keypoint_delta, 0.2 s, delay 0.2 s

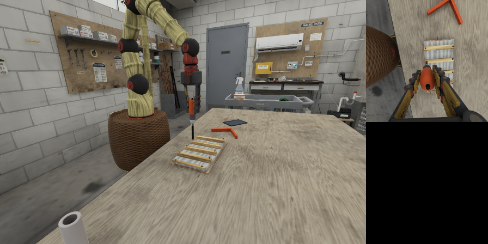R 40 180 803, 2 100 -1, 87 -2 -49, 33. Base. Camera 1141, -1 29 96, 100 3 0

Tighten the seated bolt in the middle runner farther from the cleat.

R500500500508500495492500505
